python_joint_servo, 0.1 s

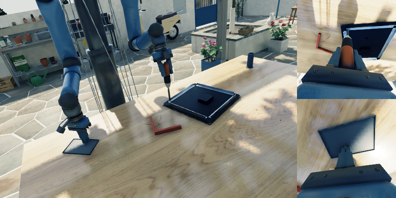R joints 15 -5 89 0 -84 -150, 387 -297 782, 0 0 -100, -70 -71 0, 2. L joints -2 -15 129 -1 -100 1, 383 210 961, 25 1 -97, 1 100 1, 38. Torso joints 776. Base. Camera 1183 -272 1342, -80 35 -49, 47 87 -16
right.servo_j([0.259, -0.083, 1.549, 0.001, -1.466, -2.622])
right.gripper.move(0.002)
left.servo_j([-0.030, -0.256, 2.255, -0.016, -1.751, 0.010])
left.gripper.move(0.038)
torso.move(0.776)
base.move(0.000, 0.000, 0.000)

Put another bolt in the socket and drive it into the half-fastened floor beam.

right.servo_j([0.262, -0.092, 1.608, 0.065, -1.512, -2.516])
right.gripper.move(0.004)
left.servo_j([-0.026, -0.251, 2.260, -0.014, -1.768, 0.007])
left.gripper.move(0.029)
